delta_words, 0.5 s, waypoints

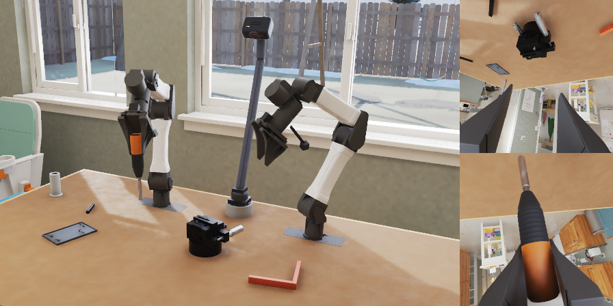R -274 421 1443, -2 70 -71, 99 -6 -9, 36. L 114 437 1436, -63 76 -18, 28 1 -96, 64. Camera 728, 1 28 96, 100 -2 0

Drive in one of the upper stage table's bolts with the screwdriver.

R right 154 down 1 near 48 tipaway 1 ccw 24 tipright 1 close 10 L tipaway 0
